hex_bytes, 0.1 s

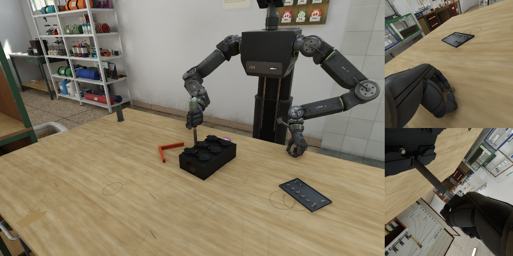R -48 358 814, -77 10 -63, 63 16 -76, 0, tips 31 55 85, 16 28 63, 5 26 63, -7 22 60, -18 22 59. L 429 578 898, -33 94 -9, -26 0 97, 4, tips 14 -27 90, 15 -51 92, 6 -36 62, -8 -34 56, -18 -33 49. Base. Camera 577, -2 42 91, 100 5 0

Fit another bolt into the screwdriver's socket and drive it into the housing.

800800800800800800FFF80080080080080080080080080080080080080080080081B8027B57F17FD819F51800800800800800800800800800800800800800800800800800800
